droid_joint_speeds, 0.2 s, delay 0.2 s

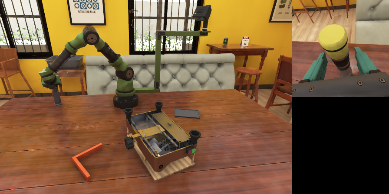R joints 48 37 -30 103 -66 67 -75, -36 -452 135, -80 -21 -56, -26 97 0, 66. Camera 1075 -5 535, -90 12 -42, 13 99 1

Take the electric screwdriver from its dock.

[0.00, 0.00, 0.00, 0.00, 0.00, 0.00, 0.00, 0.90]
